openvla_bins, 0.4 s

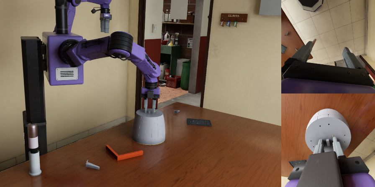R 47 89 1485, -4 97 25, -100 -5 4, 30. L -256 -448 2023, -4 97 25, -39 -25 89, 94. Base. Camera 619, 4 -97 -26

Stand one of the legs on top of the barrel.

130 101 118 132 134 138 82 128 128 128 128 128 128 255 128 128 128
